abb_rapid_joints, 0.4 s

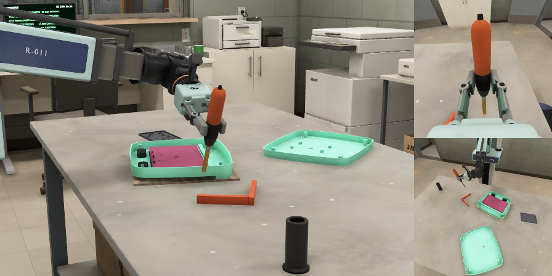R joints -10 78 38 38 -66 -94 -75, 564 -123 204, -1 -92 -40, -100 1 0, 29. Torso joints 675. Base. Camera 56 -1239 473, 40 89 -23, 91 -41 -1
MoveAbsJ [-9.9,78.1,38.2,38.2,-65.8,-94.4,-75.0], vmax, fine, tool0;
g_MoveTo 29.3;
Set_torso [675.0];
Set_base [0.0,0.0,0.0];

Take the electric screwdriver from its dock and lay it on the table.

MoveAbsJ [-19.4,79.8,41.8,41.8,-52.3,-99.9,-69.6], vmax, fine, tool0;
g_MoveTo 19.6;
Set_base [0.0,-0.1,0.0];
